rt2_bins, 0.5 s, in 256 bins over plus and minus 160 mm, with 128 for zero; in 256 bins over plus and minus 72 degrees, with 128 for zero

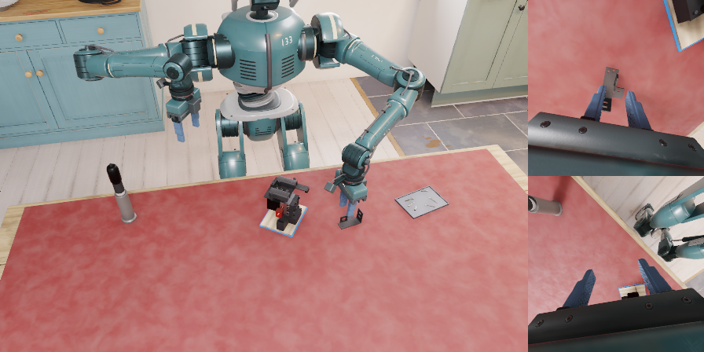R 286 -272 272, 0 0 -100, -82 57 0, 72. L 496 180 65, 0 0 -100, -98 -20 0, 33. Base. Camera 1342 -214 1029, -73 12 -68, 17 99 -1

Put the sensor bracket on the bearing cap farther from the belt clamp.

0 128 128 128 128 128 128 89 128 129 107 128 128 128 224 128 128 128
